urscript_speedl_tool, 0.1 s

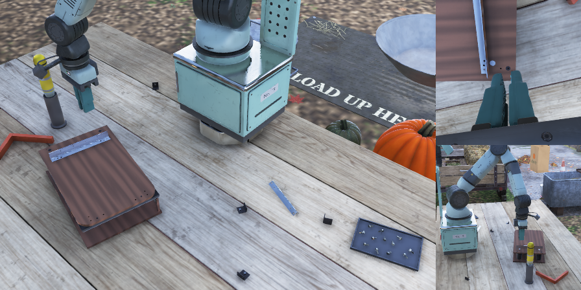R -349 702 969, 0 100 -1, -69 1 73, 10. Camera 871, -1 66 75, 100 1 0

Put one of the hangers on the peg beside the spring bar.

speedl(in_tool([-0.200, 0.078, -0.022, -0.01, -0.02, -0.47]), a=5)
rq_move(132)
